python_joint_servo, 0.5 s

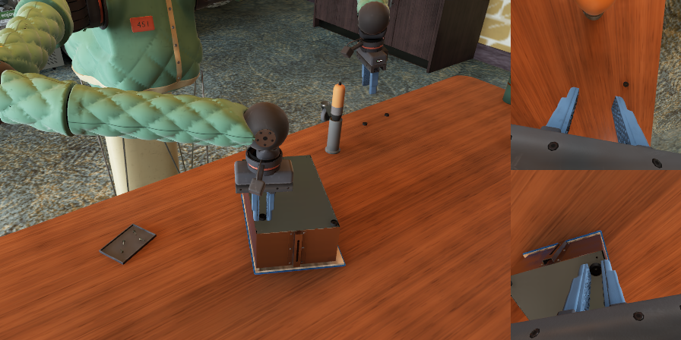R joints 90 32 -96 88 -89 85 86, 865 -104 166, -2 0 -100, -50 -86 1, 15. L joints 117 80 -121 125 86 -88 -68, 587 482 201, 0 12 -99, -92 38 5, 44. Torso joints 640. Camera 1476 -538 791, -68 46 -57, 56 83 0
right.servo_j([1.577, 0.559, -1.668, 1.536, -1.562, 1.480, 1.503])
right.gripper.move(0.015)
left.servo_j([2.037, 1.394, -2.112, 2.178, 1.495, -1.538, -1.195])
left.gripper.move(0.044)
torso.move(0.640)

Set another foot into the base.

right.servo_j([1.576, 0.558, -1.668, 1.531, -1.562, 1.479, 1.499])
right.gripper.move(0.013)
left.servo_j([1.949, 1.604, -2.126, 2.173, 1.418, -1.453, -1.459])
